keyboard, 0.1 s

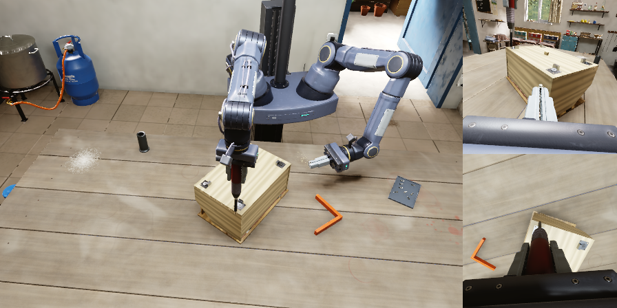R 21 722 695, 0 100 0, -97 0 26, 32. L 310 874 910, -95 16 -26, -26 -1 96, 2. Base. Camera 1033, 1 67 74, 100 -1 0

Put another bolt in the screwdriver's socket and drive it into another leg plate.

R> r5 x10 L> x2
